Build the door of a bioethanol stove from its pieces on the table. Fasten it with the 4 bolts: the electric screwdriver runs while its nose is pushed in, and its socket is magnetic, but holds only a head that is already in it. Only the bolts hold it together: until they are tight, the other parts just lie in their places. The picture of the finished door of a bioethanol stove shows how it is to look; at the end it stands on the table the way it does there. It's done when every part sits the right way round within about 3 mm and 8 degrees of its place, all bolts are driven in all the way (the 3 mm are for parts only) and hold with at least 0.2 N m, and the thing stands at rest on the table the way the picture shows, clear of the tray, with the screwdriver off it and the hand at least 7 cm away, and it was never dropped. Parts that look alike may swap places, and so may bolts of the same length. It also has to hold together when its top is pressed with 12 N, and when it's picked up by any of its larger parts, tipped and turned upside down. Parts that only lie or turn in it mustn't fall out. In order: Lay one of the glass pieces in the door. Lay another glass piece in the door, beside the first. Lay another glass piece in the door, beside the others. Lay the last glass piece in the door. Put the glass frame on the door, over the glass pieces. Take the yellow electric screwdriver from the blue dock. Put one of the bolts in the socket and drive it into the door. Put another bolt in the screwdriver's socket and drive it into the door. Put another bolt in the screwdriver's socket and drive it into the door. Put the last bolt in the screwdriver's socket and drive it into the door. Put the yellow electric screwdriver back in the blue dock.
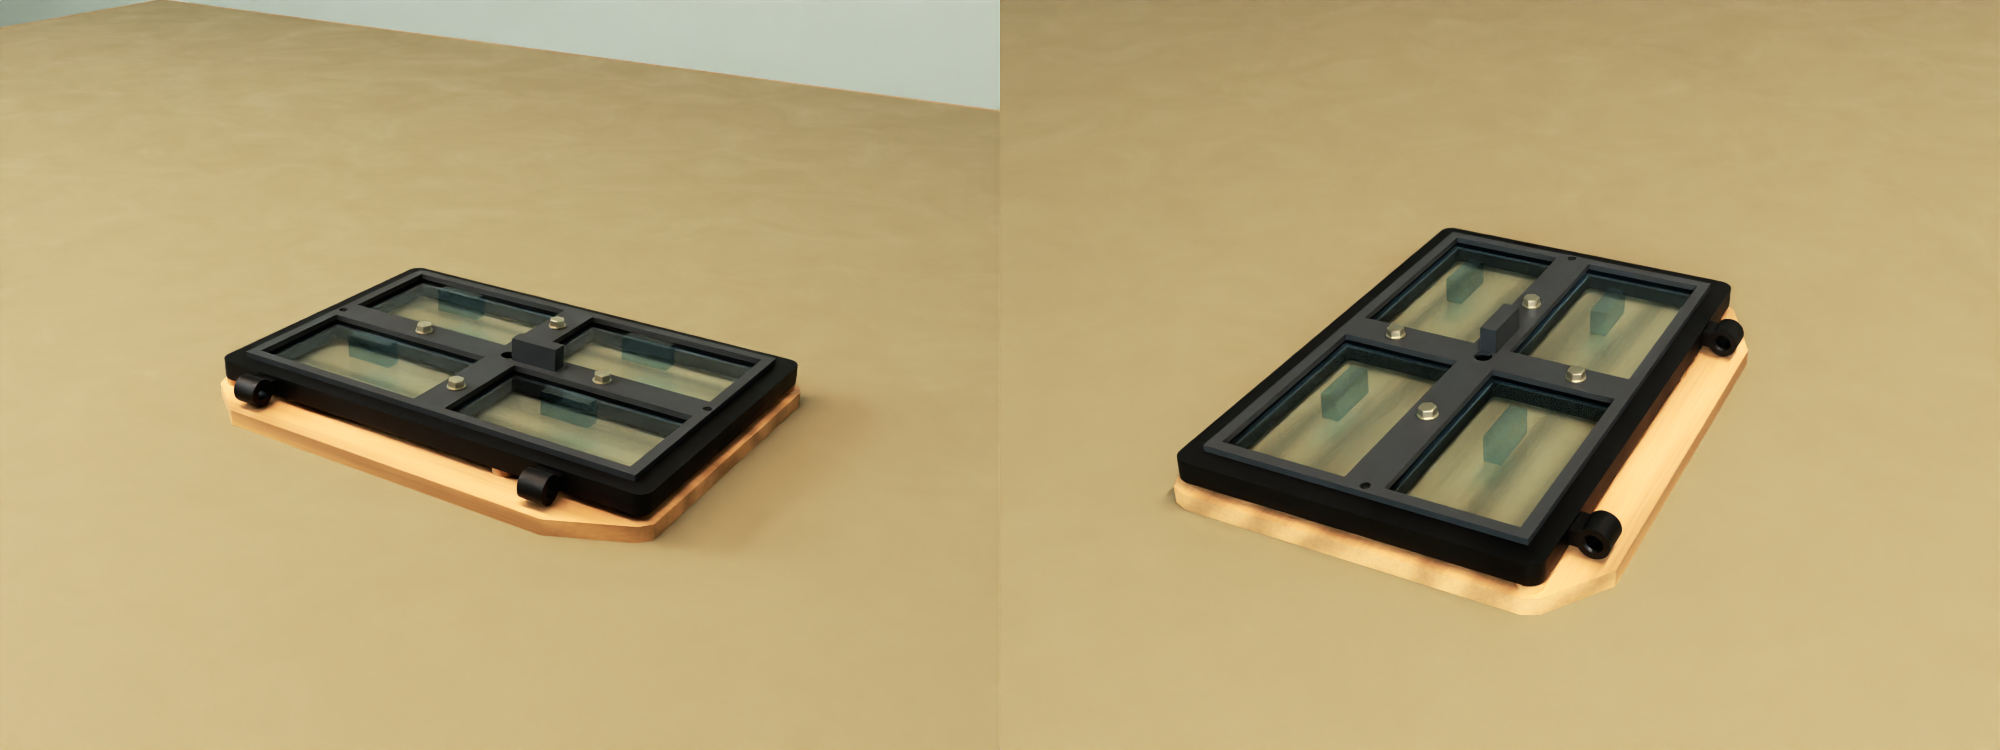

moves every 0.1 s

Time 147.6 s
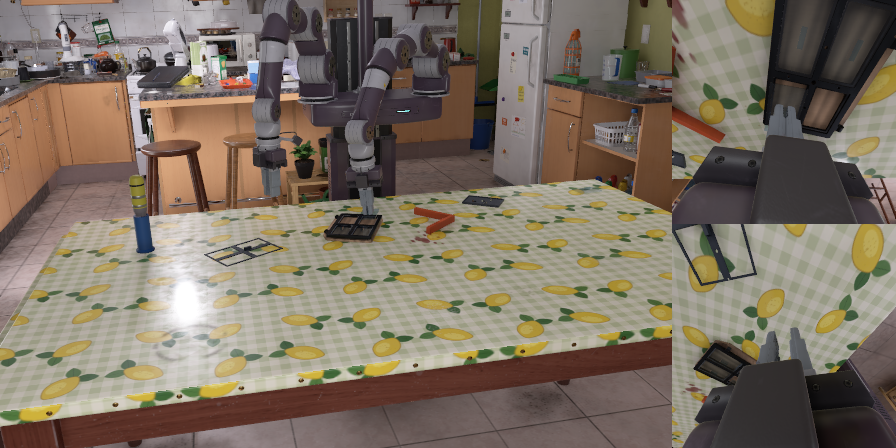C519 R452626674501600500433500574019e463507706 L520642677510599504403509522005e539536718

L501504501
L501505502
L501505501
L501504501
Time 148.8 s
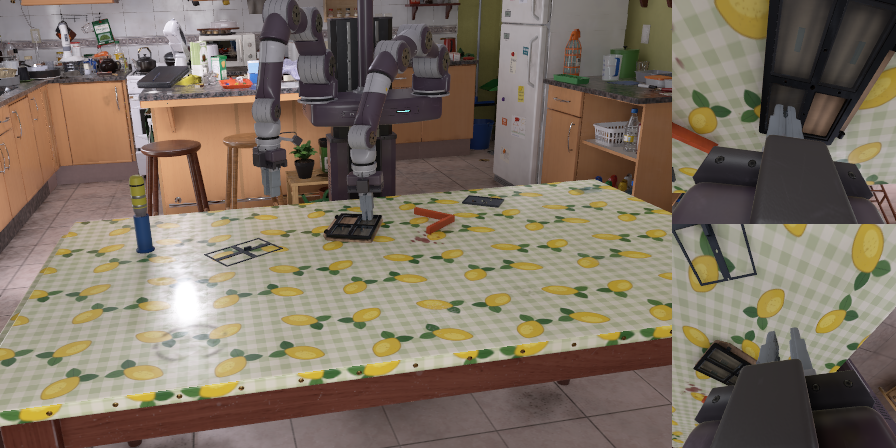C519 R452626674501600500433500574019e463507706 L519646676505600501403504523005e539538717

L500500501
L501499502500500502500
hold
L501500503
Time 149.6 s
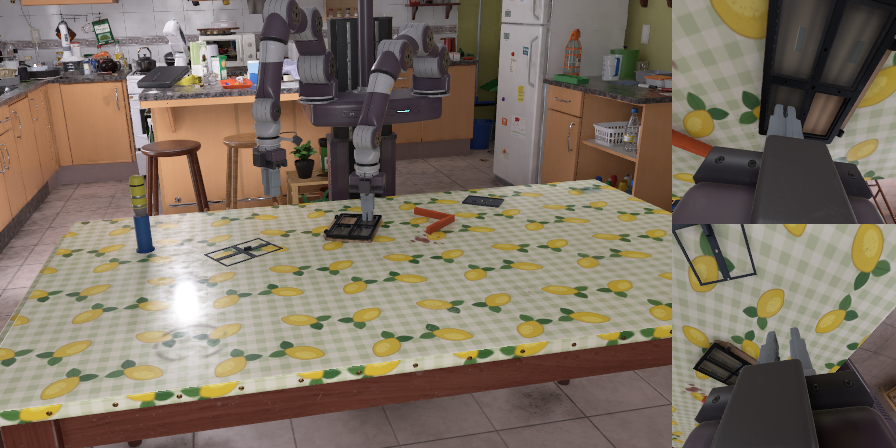C519 R452626674501600500433500574019e463507706 L519646676500600501403500523005e541537717

hold
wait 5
L501500501500500500515
hold
L501500501
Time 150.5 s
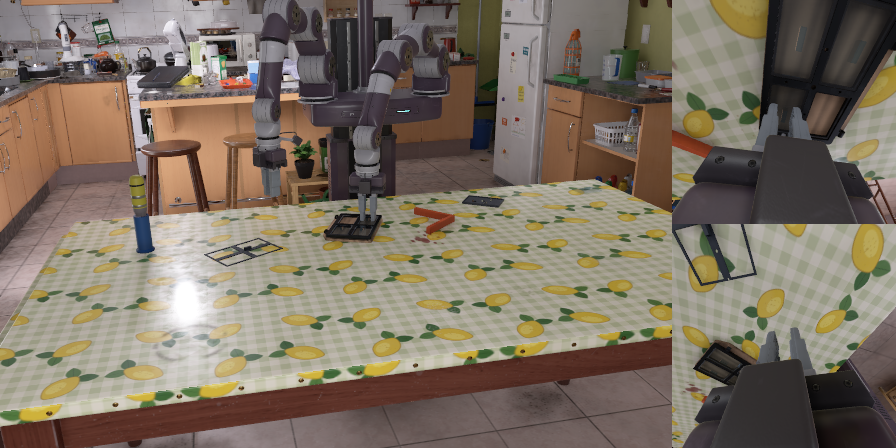C519 R452626674501600500433500574019e463507706 L519646676501600501403500523020e541537717

hold
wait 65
L501498501
L501493501
L502487501500499500500
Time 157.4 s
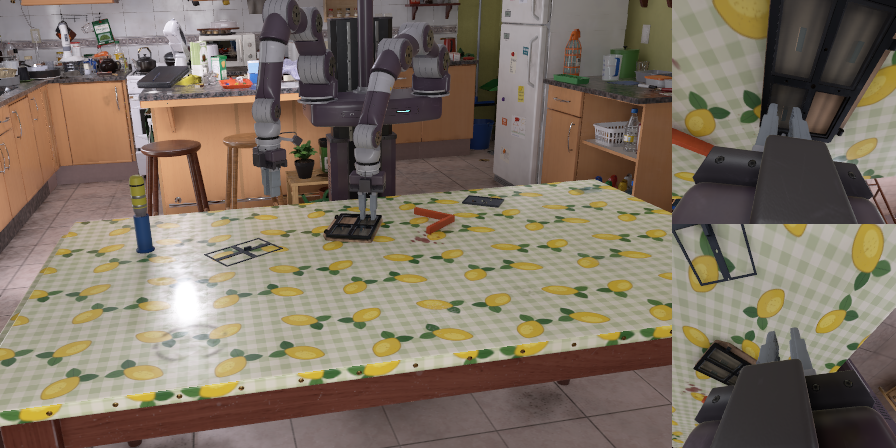C519 R452626674501600500433500574019e463507706 L519644676500600501403500523020e541536717

L508481502500497500500
L518479504500495500500
L532481506500490500500
L543486507501486500500
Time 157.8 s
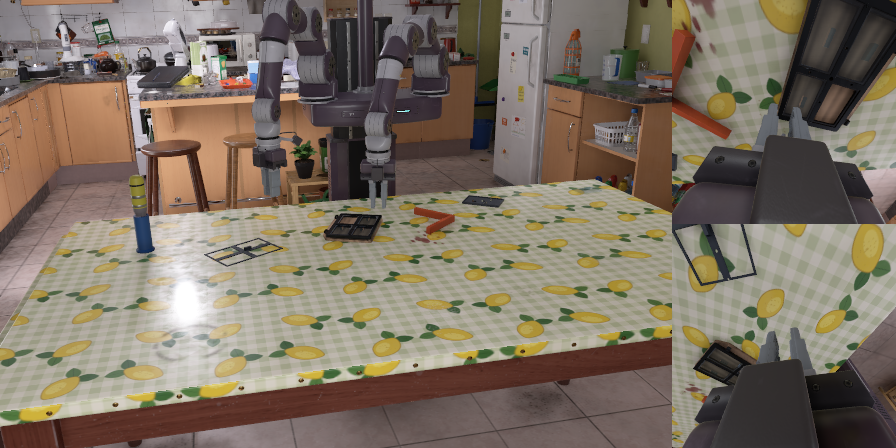C519 R452626674501600500433500574019e463507706 L529637678500600501401500512020e546527718

L548492508501485500500
L550496509500485500504
L550498511500484499500
L551499512500484499500
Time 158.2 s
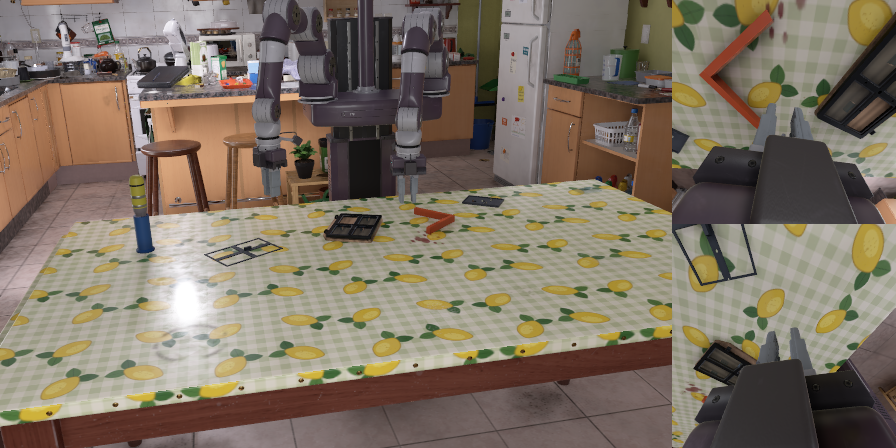C519 R452626674501600500433500574019e463507706 L550635682499600501401500488024e558520718

L551500513500484499500
L551500513501485499500
L551500513501485499500
L551500513500485499500
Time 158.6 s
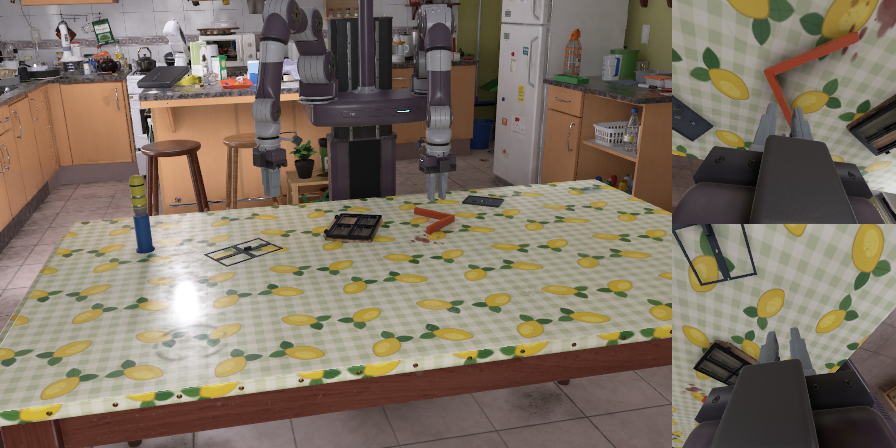C519 R452626674501600500433500574019e463507706 L571635687499600501406500466024e572516718

L550500514500485499500
L550499515500484499500
L550499517500484499500
L550499516500485499500
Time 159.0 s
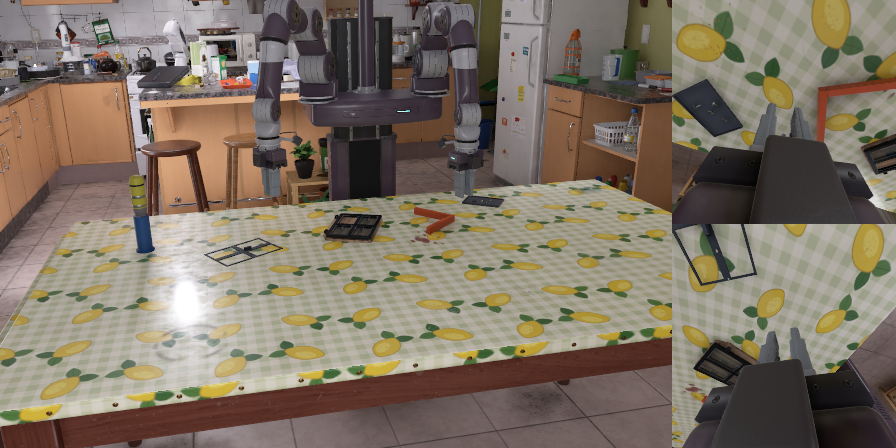C519 R452626674501600500433500574019e463507706 L592635693499600501416500446024e586514721

L550500517500485499500
L550500517500485499500
L550500518500485499500
L549500519500485499500
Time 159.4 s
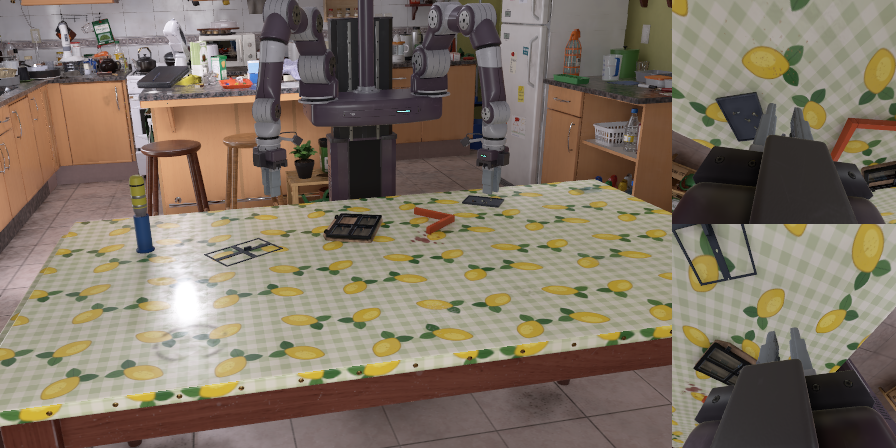C519 R452626674501600500433500574019e463507706 L613635700499600500430500429024e601514725

L548500520501485499500
L547500520501485499500
L547500520500485499500
L547499521500485499500
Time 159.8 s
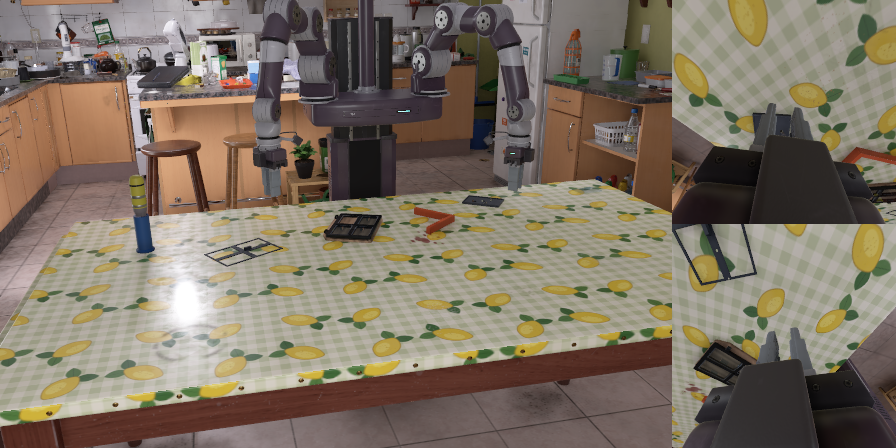C519 R452626674501600500433500574019e463507706 L633636709499600500447500415024e614515731

L547499522500485499500
L547500523500485499500
L547500523501485499500
L546500524501485499500
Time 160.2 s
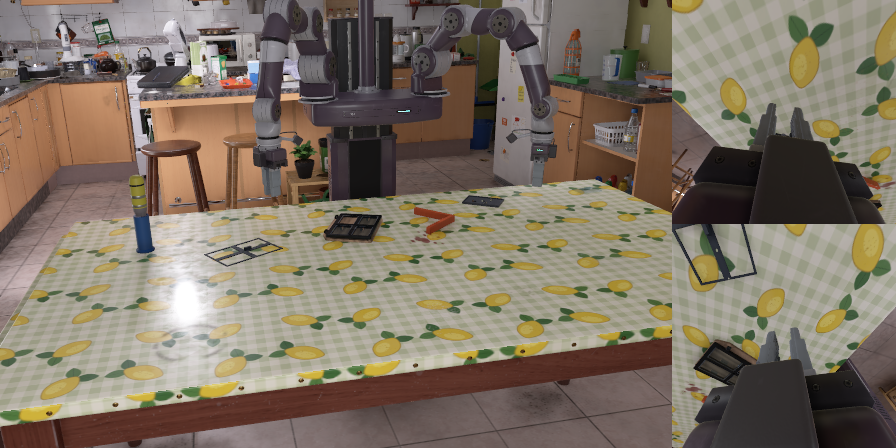C519 R453626674500600500433500574019e463507706 L653636718499600501468500405024e626517739

L546499524500484499500
L545500525500484499500
L546500526500485499500
L545500526501485499500
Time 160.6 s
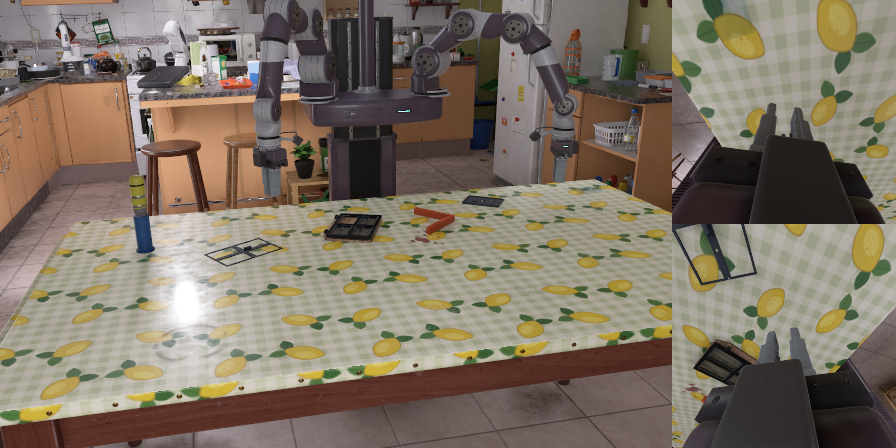C519 R453626674500600500433500574019e463507706 L672636729498600500490500400024e636522748

L545500527501485499500
L544500527500484499500
L543501528500484499500
L541502527500485499500
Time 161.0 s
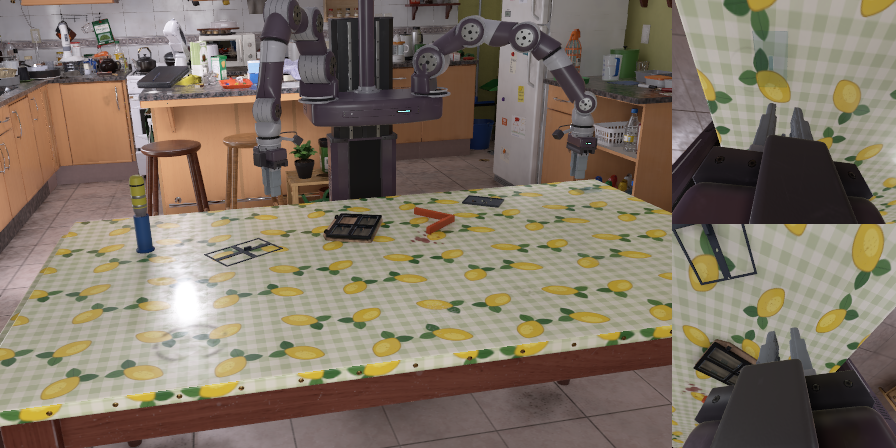C519 R453626674500600500433500574019e463507706 L690636740498600500513500401024e645529756

L536503525500487499500
L528505520501489499500
L518507513501493499500
L509507507500497499500
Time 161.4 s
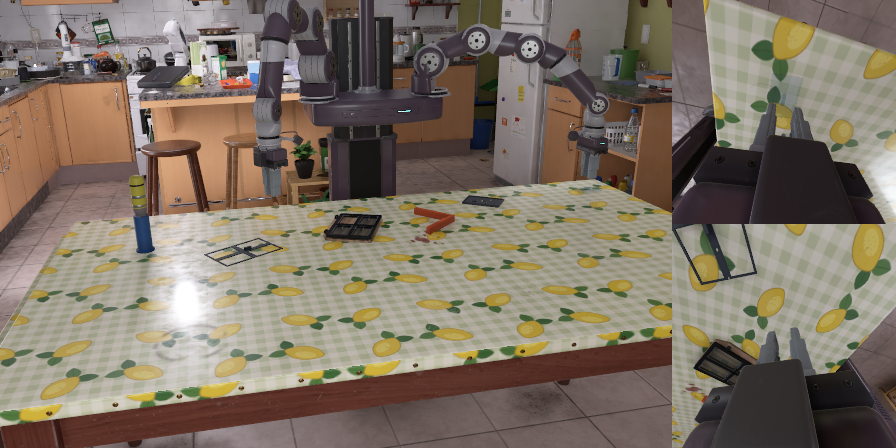C519 R453626674500600500433500574019e463507706 L701639747498600500526501404024e650537761

L503504503
hold
hold
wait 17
L499500501
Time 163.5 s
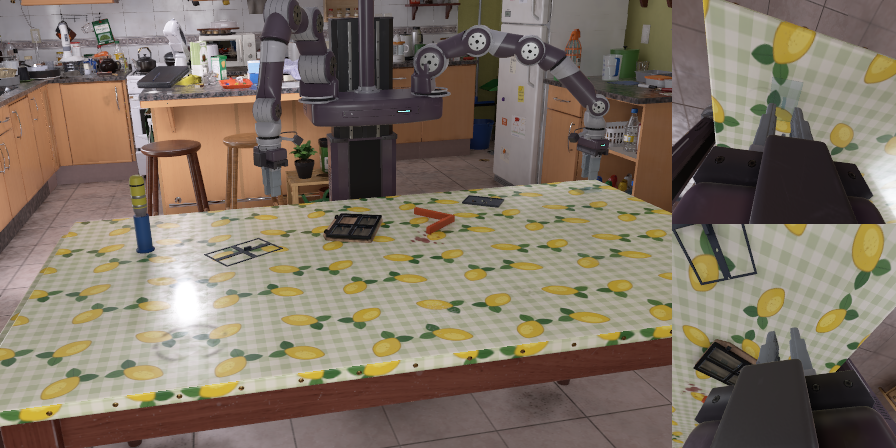C519 R453626674500600500433500574019e463507706 L701640747499600500527500404024e650539762

L498503501500499499500
L498509500
L498514500
L498515500
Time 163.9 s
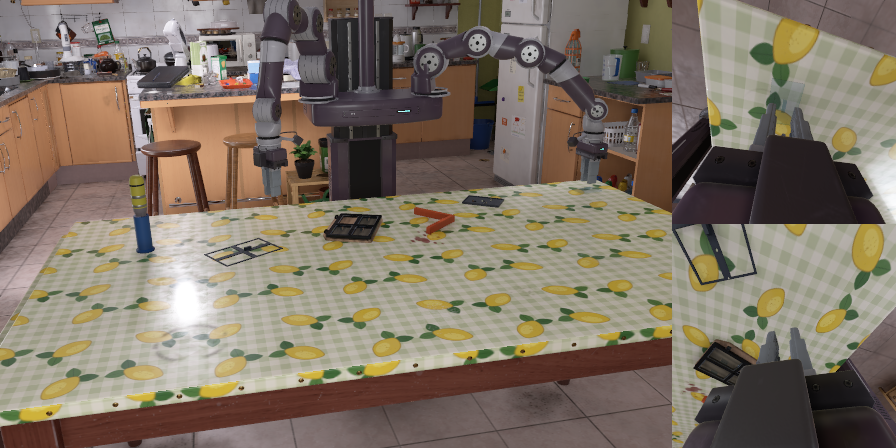C519 R453626674500600500433500574019e463507706 L701644747500600500528501404024e650542762

L499513500
L499510500
L499506501
L499503501
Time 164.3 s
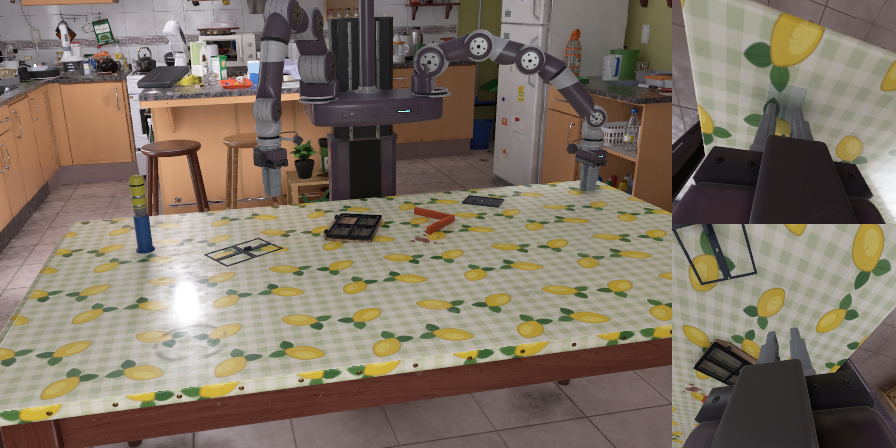C519 R453626674500600500433500574019e463507706 L701649747500600500527500404024e651546761

hold
hold
L499499500499500500476
hold
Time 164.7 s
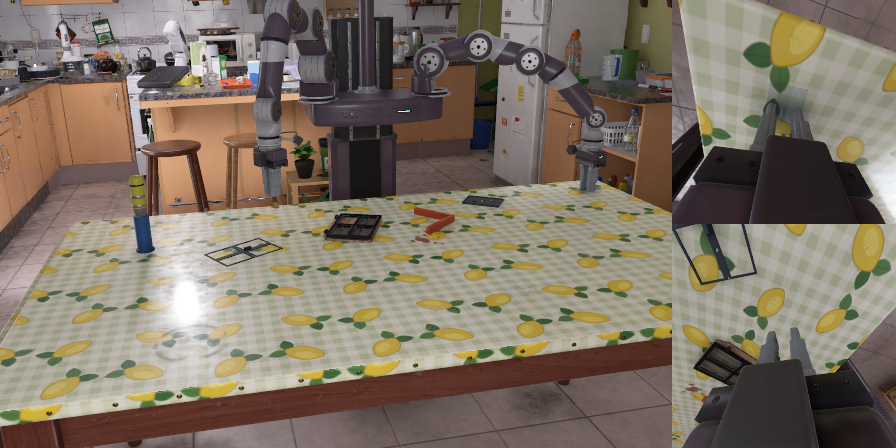C519 R453626674500600500433500574019e463507706 L701649747500600500528500404024e651547762

L499499501
hold
hold
hold
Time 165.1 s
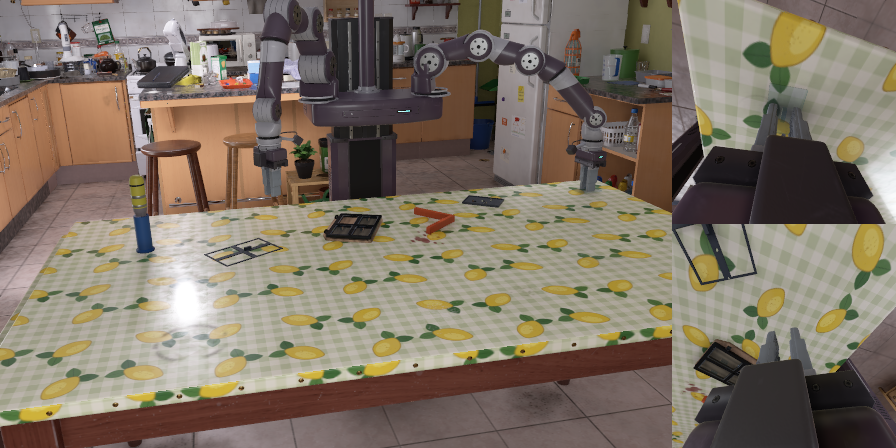C519 R453626674500600500433500574019e463507706 L701649747500600500528500404006e651547762

hold
hold
hold
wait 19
L499495501
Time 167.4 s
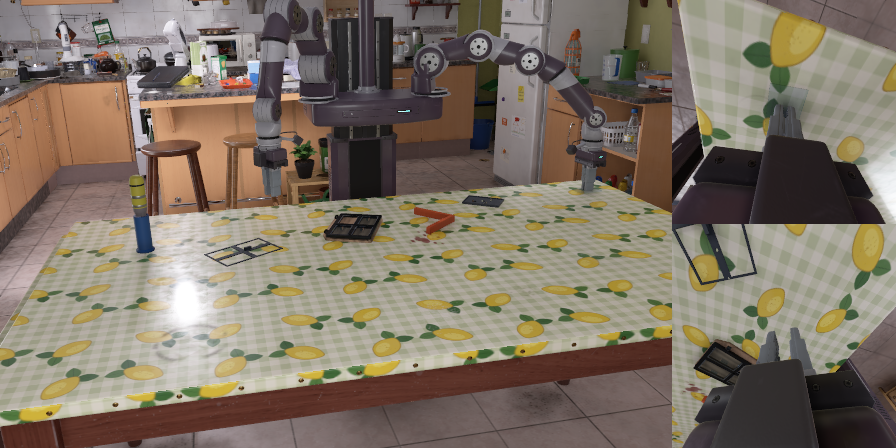C519 R453626674500600500433500574019e463507706 L701649747500600500528500404005e651547762

L499490501
L497482498
L495474494500502500500
L486473485501506501500
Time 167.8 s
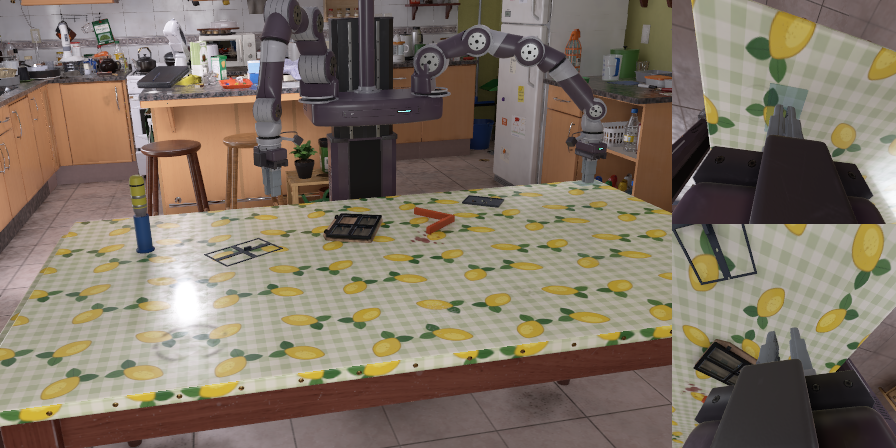C519 R453626674500600500433500574019e463507706 L699641745500600500525500403005e650540761

L474477474501510501500
L465483467501513501500
L461490465500515501500
L460495466500515502500
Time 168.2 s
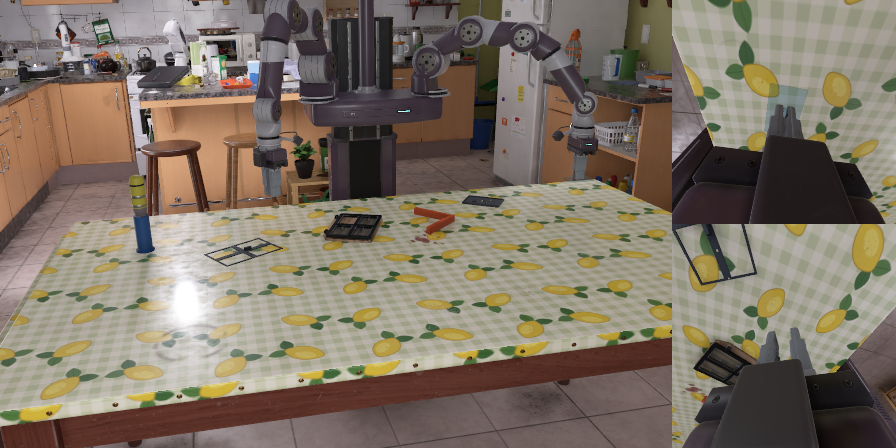C519 R453626674500600500433500574019e463507706 L685636731500600501506501400005e643529752

L459498467500515502500
L458499468500515501500
L457499468500515501500
L456499469500515502500
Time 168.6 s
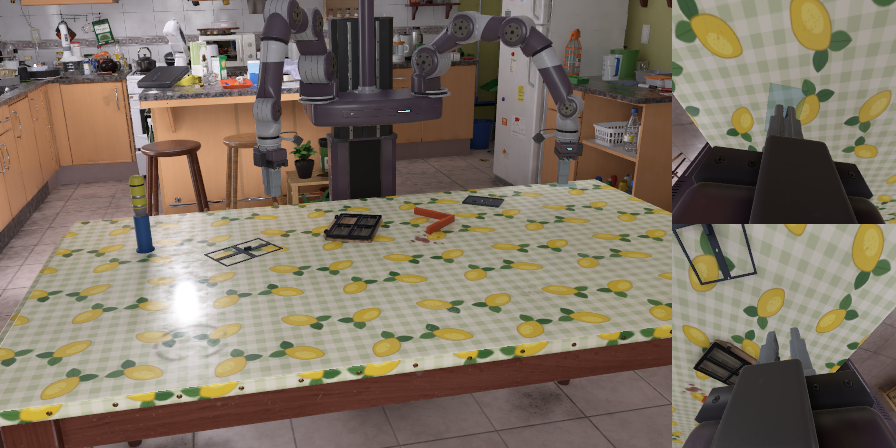C519 R453626674500600500433500574019e463507706 L667635717499600502484502401005e635524742

L455500471500515502500
L454500472500515501500
L454499473500514501500
L453499475500514502500
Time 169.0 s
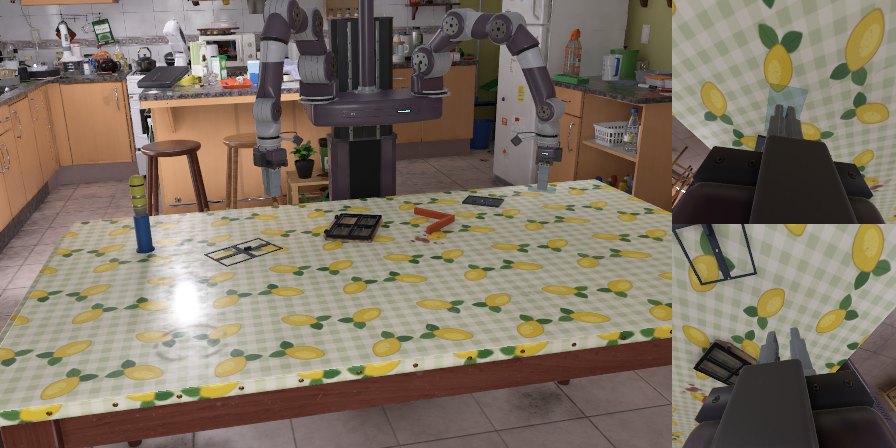C519 R453626674500600500433500574019e463507706 L648635705498600503463502407005e624521733

L452499476500515502500
L451499477500514502500
L451499478499514502500
L451499479499514502500
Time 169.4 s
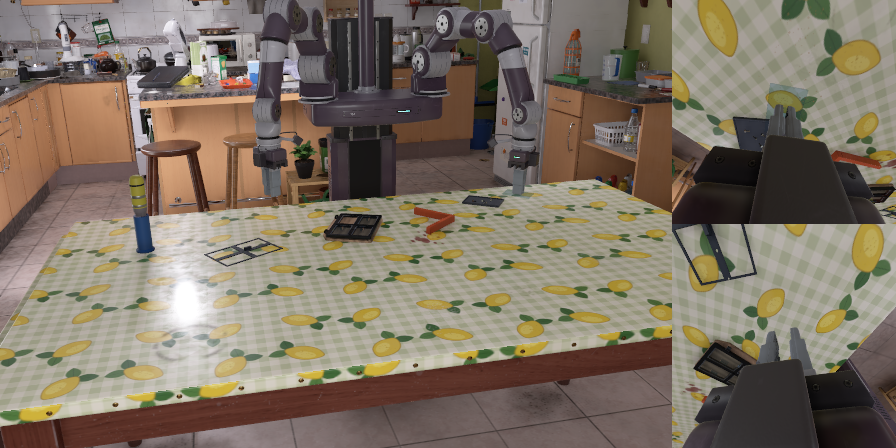C519 R452626674500600500433500574019e463507706 L627635695497600503444501417005e612519725

L451500481500514502500
L451500483500514502500
L450499484500514502500
L449498485499515502500
